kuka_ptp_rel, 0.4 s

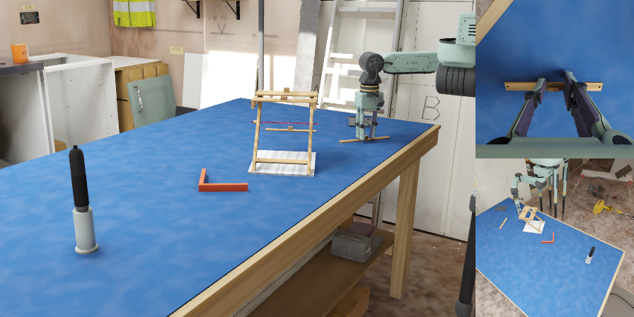R joints 91 89 -90 134 -90 90 -98, 544 -139 28, 0 1 -100, 63 78 0, 32. Torso joints 618. Base. Camera -122 1554 529, 56 -77 -32, -81 -58 -1

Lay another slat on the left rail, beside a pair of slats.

PTP_REL {A1 -0.38, A2 0.01, A3 -0.07, A4 -1.27, A5 -0.05, A6 -0.06, A7 -0.89}
